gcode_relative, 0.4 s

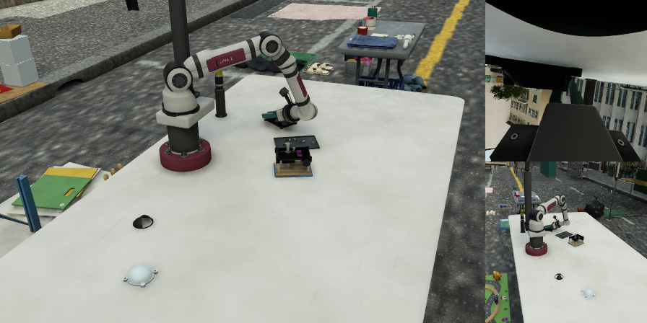R 135 388 787, -81 47 -36, -49 -87 -5, 15. Camera 815 -1242 1535, -39 79 -47, 91 42 -4

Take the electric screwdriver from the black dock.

G91 G1 X-4.0 Y10.8 Z39.0 A-7.2 B0.6 C3.0 S51.3
